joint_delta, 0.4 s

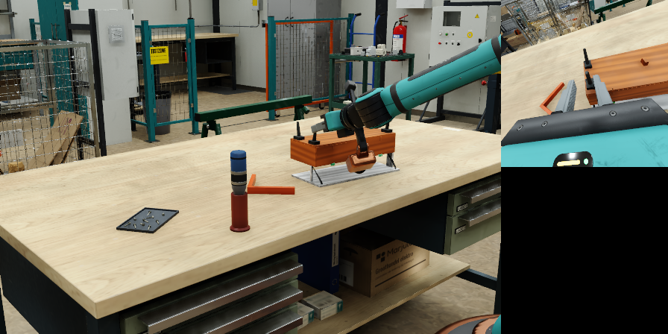R joints -23 -14 132 -99 23 -70, 642 150 171, 93 -3 -37, -3 -100 -1, 33. Camera -587 1229 505, 80 -54 -26, -57 -82 -2

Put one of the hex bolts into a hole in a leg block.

R422472444852529379500
